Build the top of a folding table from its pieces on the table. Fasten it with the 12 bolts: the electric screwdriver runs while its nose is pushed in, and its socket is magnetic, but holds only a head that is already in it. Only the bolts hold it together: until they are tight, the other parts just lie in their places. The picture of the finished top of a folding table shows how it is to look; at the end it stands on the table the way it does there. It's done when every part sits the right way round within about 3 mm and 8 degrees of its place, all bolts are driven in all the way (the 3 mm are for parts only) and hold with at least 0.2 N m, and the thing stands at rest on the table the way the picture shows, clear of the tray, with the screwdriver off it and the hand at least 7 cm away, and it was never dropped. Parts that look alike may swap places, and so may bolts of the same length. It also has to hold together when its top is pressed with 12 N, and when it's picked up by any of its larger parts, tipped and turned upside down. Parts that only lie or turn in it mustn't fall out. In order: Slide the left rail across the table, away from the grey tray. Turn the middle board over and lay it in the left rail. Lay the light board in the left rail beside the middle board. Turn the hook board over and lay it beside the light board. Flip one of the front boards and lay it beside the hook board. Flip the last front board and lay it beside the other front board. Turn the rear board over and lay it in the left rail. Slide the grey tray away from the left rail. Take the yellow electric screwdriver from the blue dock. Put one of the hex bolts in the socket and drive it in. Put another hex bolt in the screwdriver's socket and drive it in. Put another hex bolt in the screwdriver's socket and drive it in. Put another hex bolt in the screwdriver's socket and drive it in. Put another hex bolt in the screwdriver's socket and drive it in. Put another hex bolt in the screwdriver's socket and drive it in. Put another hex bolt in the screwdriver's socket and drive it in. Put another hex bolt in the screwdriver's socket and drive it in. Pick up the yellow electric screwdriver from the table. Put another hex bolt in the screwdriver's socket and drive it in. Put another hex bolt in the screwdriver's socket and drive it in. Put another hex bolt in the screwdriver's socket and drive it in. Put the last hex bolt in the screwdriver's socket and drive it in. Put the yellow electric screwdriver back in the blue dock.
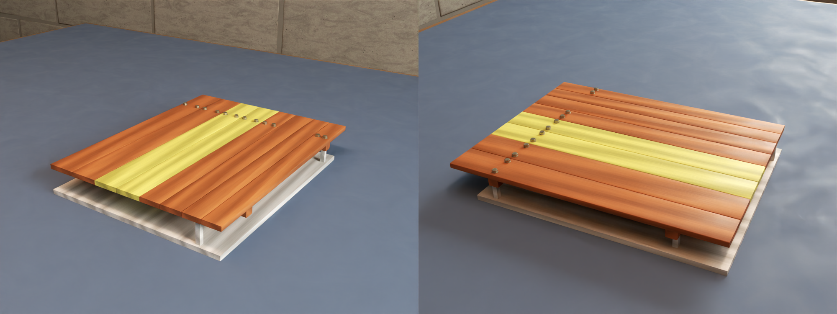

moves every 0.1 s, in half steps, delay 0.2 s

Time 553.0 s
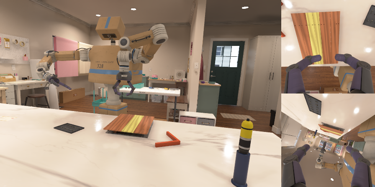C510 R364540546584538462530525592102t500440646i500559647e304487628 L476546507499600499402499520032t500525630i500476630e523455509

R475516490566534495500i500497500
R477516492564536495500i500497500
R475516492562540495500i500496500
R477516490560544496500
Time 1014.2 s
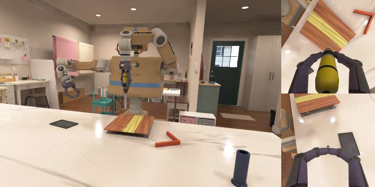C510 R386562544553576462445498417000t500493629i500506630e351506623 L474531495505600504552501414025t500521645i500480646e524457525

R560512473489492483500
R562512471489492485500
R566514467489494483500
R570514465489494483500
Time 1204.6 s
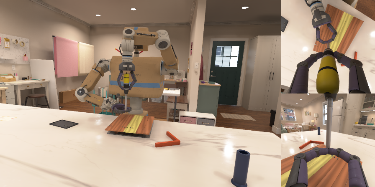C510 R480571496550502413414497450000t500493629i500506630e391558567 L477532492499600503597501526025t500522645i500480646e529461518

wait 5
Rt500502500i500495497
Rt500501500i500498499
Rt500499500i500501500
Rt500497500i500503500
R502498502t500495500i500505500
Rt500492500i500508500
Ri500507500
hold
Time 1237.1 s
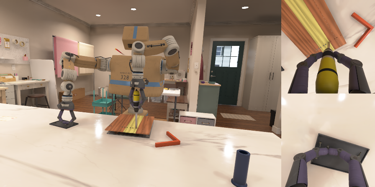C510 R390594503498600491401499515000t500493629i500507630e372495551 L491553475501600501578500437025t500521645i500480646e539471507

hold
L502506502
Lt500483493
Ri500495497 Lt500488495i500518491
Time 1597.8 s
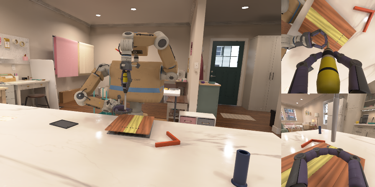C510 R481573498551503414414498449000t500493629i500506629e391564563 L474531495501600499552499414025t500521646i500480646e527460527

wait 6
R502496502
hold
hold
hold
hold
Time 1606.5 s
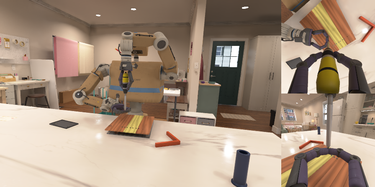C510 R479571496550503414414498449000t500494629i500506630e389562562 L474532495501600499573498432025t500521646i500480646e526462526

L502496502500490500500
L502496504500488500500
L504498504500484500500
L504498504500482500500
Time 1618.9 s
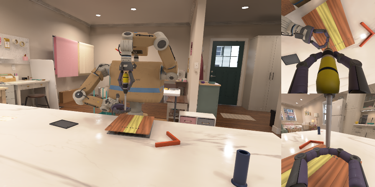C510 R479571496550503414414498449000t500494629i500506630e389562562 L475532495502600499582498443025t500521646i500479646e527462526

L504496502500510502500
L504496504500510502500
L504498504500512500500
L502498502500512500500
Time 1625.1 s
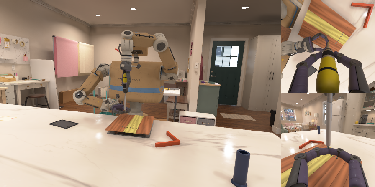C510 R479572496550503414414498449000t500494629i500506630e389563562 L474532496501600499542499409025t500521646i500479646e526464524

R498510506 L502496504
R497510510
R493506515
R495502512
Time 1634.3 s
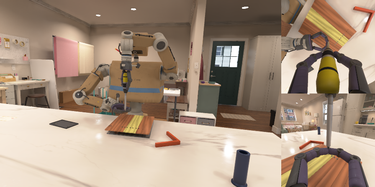C510 R479571496550503414414498449000t500494630i500506630e389562562 L475531495501600500551499414025t500521646i500479646e526463525

hold
L504498504500494500500
L502496504500488500500
L502496502500486500500
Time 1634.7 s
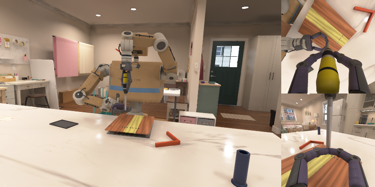C510 R479571496550503414414498449000t500494630i500506630e389562562 L475532495501600500552499414025t500521646i500480646e526463525

L502498502500486500500
L502498504500486500500
L504496504500488500500
L504498504500490500500
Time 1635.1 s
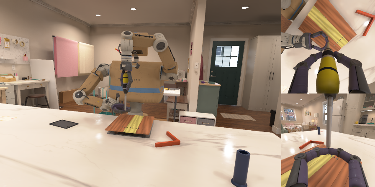C510 R479571496550503414414498449000t500494630i500506630e389562562 L475532495501600500560499420025t500521646i500480646e525464524

L502498502500490502500
L502496502500492502500
L502496504500492500500
L502498504500492500500
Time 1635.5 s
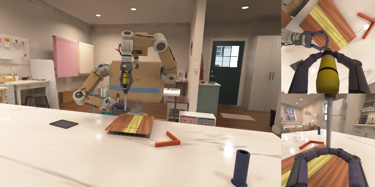C510 R479571496550503414414498449000t500494630i500506630e389562562 L475532495501600500566499425025t500521646i500480646e526464524

R500498502 L502498504500494500500
L504496502500494500500
L504496502500494500500
L502498502500494500500
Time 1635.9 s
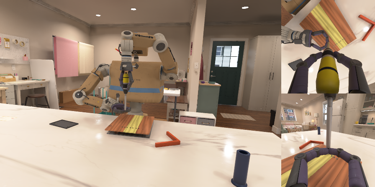C510 R479571496550503414414498449000t500494630i500506630e389562562 L475532495501600500570499429025t500521646i500479646e526465524

L502498504500492500500
L504498504500492500500
L504498504500494500500
L502498504500494500500
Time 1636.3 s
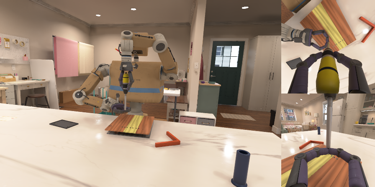C510 R479571496550503414414498449000t500494630i500506630e389562562 L475532495501600500574499433025t500521646i500479646e525465523

L502496504500492500500
L502498504500492500500
L502498502500492500500
L504498502500490500500
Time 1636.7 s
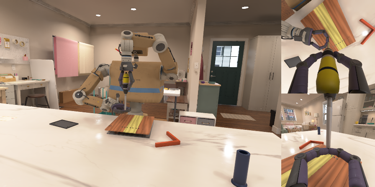C510 R479571496550503414414498449000t500494630i500506630e389562562 L475532494501600500577499436025t500521646i500479646e525465523

L504496504500490500500
L502498504500488500500
L502498504500486500500
L502498504500484500500
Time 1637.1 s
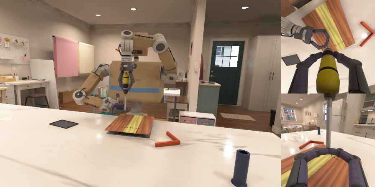C510 R479571496550503414414498449000t500494630i500507630e389562562 L475532494501600500581499441025t500521646i500479646e525465523

L502496502500482500500
L502498502500488500500
L504498504500498502500
L504498504
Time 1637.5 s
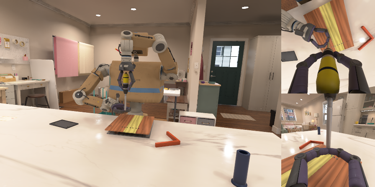C510 R479571496550503414414498449000t500494630i500507630e389562562 L475532494501600500588499452025t500521646i500480646e525465523

L504498502500502500500
Rt500502499 L502498502
hold
hold
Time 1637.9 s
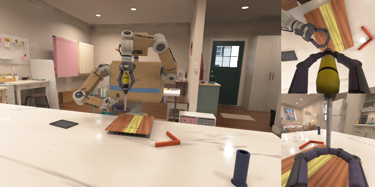C510 R479571496550503414414497449000t500494630i500507630e389562562 L475532494501600500588499452025t500521646i500479646e526465523

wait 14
L502496504
L502494504e498496506
hold
L504494502
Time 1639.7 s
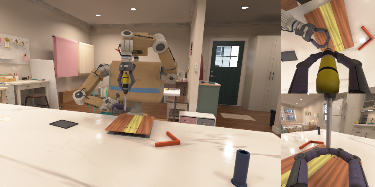C510 R479571496550503414414498449000t500494630i500507630e389562562 L475532494501600500588499452025t500521646i500480646e525465523

hold
L502494502
hold
hold
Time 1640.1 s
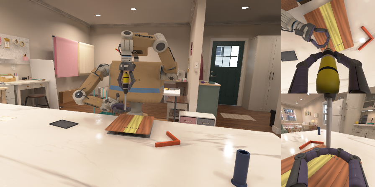C510 R479570496550503414414498449000t500494630i500507630e389562562 L475532494501600500588499452025t500521646i500479646e525465524

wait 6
Rt500501499i500497498
Rt500501500i500499500
Rt500498500i500502500
R502498502t500496500i500504500
Rt500490500i500509500
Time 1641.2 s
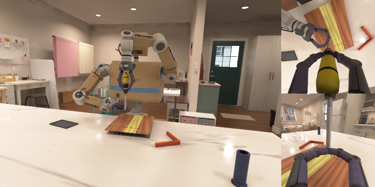C510 R479571496550503414414498449000t500493630i500507630e389562562 L475532494501600500588499452025t500521646i500480646e525465524

Rt500492500
hold
hold
hold
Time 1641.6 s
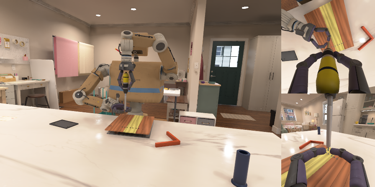C510 R479571496550503414414498449012t500485630i500513630e389562562 L475532494501600500588499452025t500521646i500479646e525464524

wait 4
R502498504
R499500508
R493504515
R490508521
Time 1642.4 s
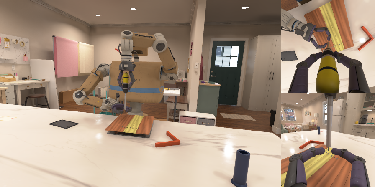C510 R479571496550503414414498449016t500484630i500516630e389563562 L475532494501600500588499452025t500521646i500479646e525464524

R488508525
R492504523
R497502512
hold
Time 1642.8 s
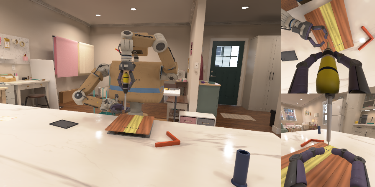C510 R477573500551503414414498449016t500484630i500516630e387564565 L475532494501600500588499452025t500521646i500479646e525464524

hold
hold
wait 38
R498498502498500502500t500505500i500495500 Le502496502
R488498503495494508500t500503499i500497499 L510500499500502500500
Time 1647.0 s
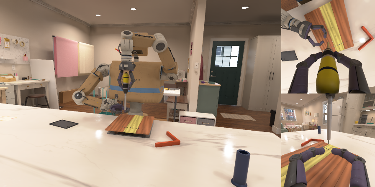C510 R476573501550503414414498449016t500484630i500516630e386564567 L475532494501600500588499452025t500521646i500479646e525464524

R474500504489488519500t500504499i500495498e453458491 L518502493
R452502504480478534500t500503499i500496498 L527508482500504500500e521498490
R432500505473468546500 L534512473500506500500e529494490
R412502507470458558500i500497499 L544516469500508500500
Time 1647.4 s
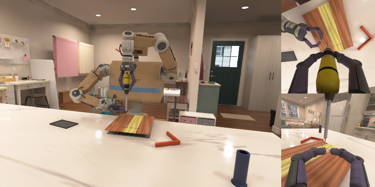C510 R472574501555503417418486445008t500488629i500512629e382560566 L477533492501600501587499451025t500521646i500479646e527464523

R398506506471454566500t500502499 L549520462500510500500e533502482
R392506504473452568500i500498500 L551520460500510500500
R390504506477452570500t500498501i500502502 L553520462500510500500
R390502508485456571500t500498502 L553520462500510500500
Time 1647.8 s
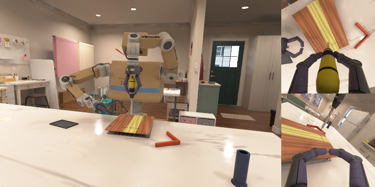C510 R452575502574515434452443433001t500490628i500509628e361536570 L486537485501600501584499445025t500521646i500480646e534463520

R394502508491460569500 L547516464500510500500
R396500508495462567500 L540514471500508500500
R398500508501464564500e502438496 L532510478498506500500
R398500506509470564500 L523504484
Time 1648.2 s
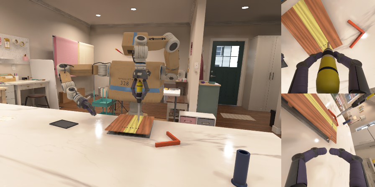C510 R427577503576546454507425435005t500489630i500510630e353515578 L496542477501600501579500439025t500521646i500480646e541465516

R396500506513476561500 L516502493500502500500
R398502506516482557500e523448462 L510500497
R396502508520488555500
R400504507524496548500e532468449
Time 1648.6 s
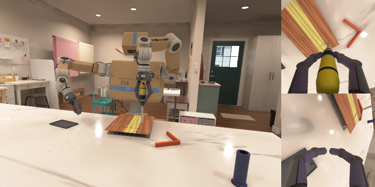C510 R407578504560574469546437437005t500489630i500511630e354502577 L500544474501600501578500437025t500521646i500480646e544466514

R402506507525500544500
R408516507527506538500e539490437
R410524505529514534500
R426536506526516528500e541520433
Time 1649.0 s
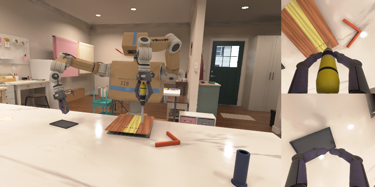C510 R383579505532594485565467432005t500489630i500511630e359495569 L500544473501600501578500437025t500521646i500480646e544466514

R444542506522516522500
R464540505515514515500
R478532504511510509500
R492518503
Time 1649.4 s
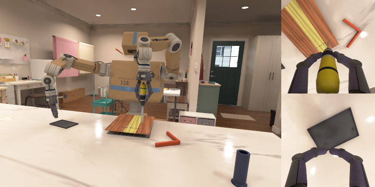C510 R365587507512599502560494421005t500489630i500511630e367497558 L500544473502600501578499437025t500521646i500480646e544465514

R500506504500502504500
hold
hold
R504496502500500500500
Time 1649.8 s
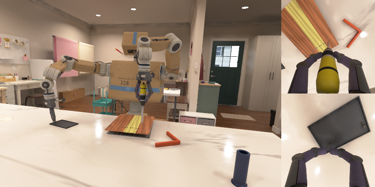C510 R363591507509600504558499418005t500489630i500511630e369501554 L500544473502600501578500437025t500521646i500480646e544466514

hold
R502498502
hold
hold
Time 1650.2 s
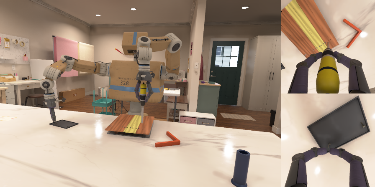C510 R363591507509600504558499418005t500489630i500511630e369501554 L500544473501600501578500437025t500521646i500480646e544466514

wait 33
R504498504
R504506502500504500500
R504514502500506500500
R504516502
R504514504
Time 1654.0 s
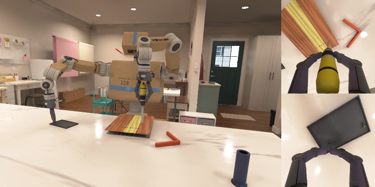C510 R363592507509600504557499418005t500489630i500511630e369501554 L500544473501600501578500437025t500521646i500480646e544466514

R502510504
R502506504
R502502502
Ri500501501
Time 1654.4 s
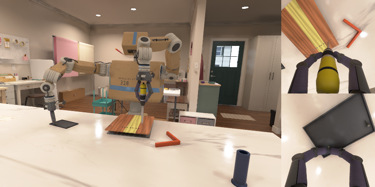C510 R364596507509600504556499417005t500489630i500511630e369504553 L500544473502600501578500437025t500521646i500480646e544466514

hold
Rt500501500i500500501
R502502502t500503499i500497499
R502504502t500505497i500494497
R502506504i500494497
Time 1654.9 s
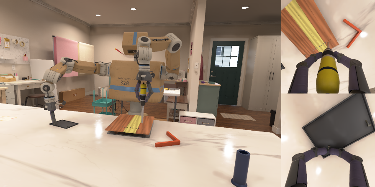C510 R364596507509600504556499417004t500489630i500510630e369504553 L500544473501600501578500437025t500521646i500480646e544466514

Rt500503499
Rt500503499
hold
hold
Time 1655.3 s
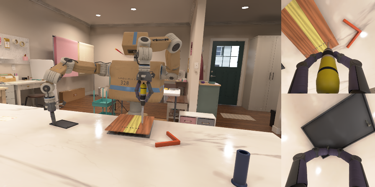C510 R364597507509600504556498417000t500492628i500507627e370504553 L500544473501600501578500437025t500521646i500480646e544466514

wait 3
Ri500496500
hold
hold
Rt500504498
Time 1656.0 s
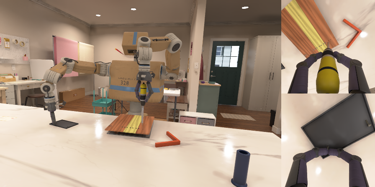C510 R364597507509600504556498417000t500492628i500507627e370504553 L500544473501600501578500437025t500521646i500480646e544466514

hold
R500500506t500503499i500497500
R500496506i500498500
R502490504
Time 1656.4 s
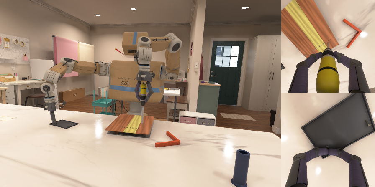C510 R364596507509600504556498417000t500492629i500506628e370504553 L500544473501600501578500437025t500521646i500480646e544466514

R502486504
R504484504t500502499
R504486504
hold
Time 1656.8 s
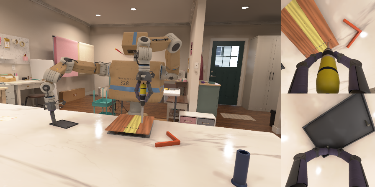C510 R364595507509600504556499417000t500493629i500507629e369503553 L500544473502600501578500437025t500521646i500480646e544466514

hold
hold
hold
hold
hold
hold
hold
hold
hold
hold
hold
hold
hold
hold
hold
hold
hold
hold
hold
Li500533484
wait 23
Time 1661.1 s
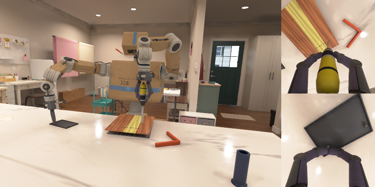C510 R364594507509600504556499417000t500493629i500507629e369503553 L500544473502600501578500437025t500521646i500479646e544466514

L504498502
L506504504
L508510503
L508516505
L506516506
L504512504
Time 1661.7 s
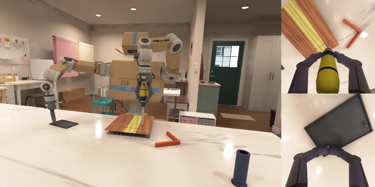C510 R364594507509600504556499417000t500493629i500507629e369503553 L500545473501600501578500437025t500521646i500479646e545466513

L504506502
L504502502
hold
hold
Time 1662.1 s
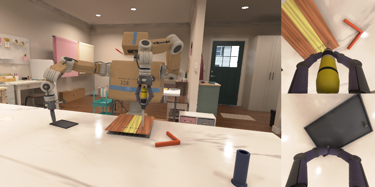C510 R364594507509600504556499417000t500493629i500507629e369503553 L501549474501600501578500437025t500521646i500479646e546468512

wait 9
L502500504
hold
hold
L504496502
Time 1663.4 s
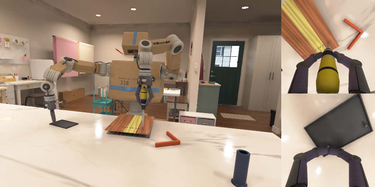C510 R364594507509600504556499417000t500493629i500507629e369503553 L501549474502600501578500437025t500521646i500479646e546468512

hold
hold
L504498502
L504498504
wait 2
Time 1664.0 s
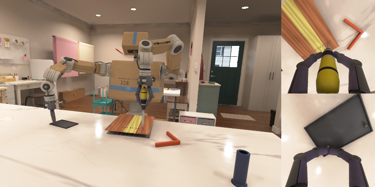C510 R364594507509600504556499417000t500493629i500507629e369503553 L501550474501600501578500437025t500521646i500479646e546468512

L502496504
hold
L500498504
hold
L500498502
L502496500
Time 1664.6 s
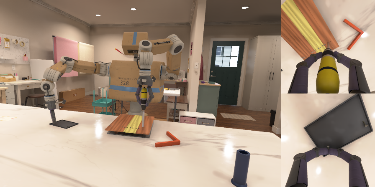C510 R364594507509600504556499417000t500493629i500507629e369503553 L501549474501600501578500437025t500521646i500479646e546468512

hold
L504496500
hold
L506498502
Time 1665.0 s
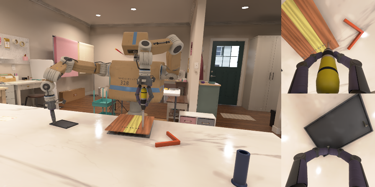C510 R364594507509600504556499417000t500493629i500507629e369503553 L501550474502600501578500437025t500521646i500479646e546468512

L504498504
hold
hold
L502498504
